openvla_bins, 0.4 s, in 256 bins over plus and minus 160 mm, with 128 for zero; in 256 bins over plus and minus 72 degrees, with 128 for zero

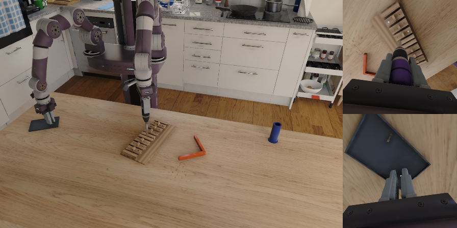R -651 36 1414, 1 82 58, 39 -54 75, 12. L -116 -28 1175, 0 81 58, -34 -55 77, 35. Base. Camera 876, 0 -81 -58

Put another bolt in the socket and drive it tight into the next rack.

141 123 119 122 137 118 41 128 128 128 128 128 128 70 128 128 128
